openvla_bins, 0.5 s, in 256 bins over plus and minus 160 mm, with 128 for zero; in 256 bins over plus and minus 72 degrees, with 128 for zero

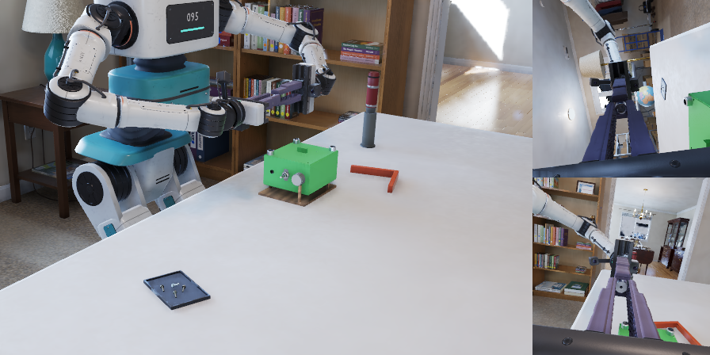R 12 -194 1687, 52 -27 81, 86 20 -48, 17. L 27 -201 1711, -51 27 -82, -4 94 33, 17. Camera 615, 3 -94 -34

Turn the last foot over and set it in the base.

127 128 127 128 128 128 59 129 130 127 131 128 127 0
